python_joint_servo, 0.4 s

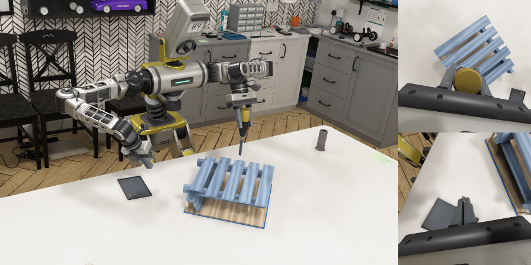R joints 51 86 -59 111 -65 71 -105, 357 -306 90, 1 53 -85, 84 45 30, 2. L joints 107 13 -85 80 -97 89 -120, 539 4 276, 43 -5 -90, -12 -99 -1, 36. Torso joints 320. Base. Camera 1645 -1066 944, -72 55 -42, 58 81 7
right.servo_j([0.895, 1.502, -1.024, 1.940, -1.129, 1.244, -1.828])
right.gripper.move(0.002)
left.servo_j([1.872, 0.230, -1.486, 1.399, -1.701, 1.552, -2.094])
left.gripper.move(0.036)
torso.move(0.320)
base.move(0.000, 0.000, 0.000)

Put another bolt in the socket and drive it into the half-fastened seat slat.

right.servo_j([0.795, 1.481, -1.046, 1.914, -0.633, 1.061, -1.747])
right.gripper.move(0.000)
left.servo_j([1.916, 0.134, -1.412, 1.485, -1.630, 1.562, -2.139])
left.gripper.move(0.026)
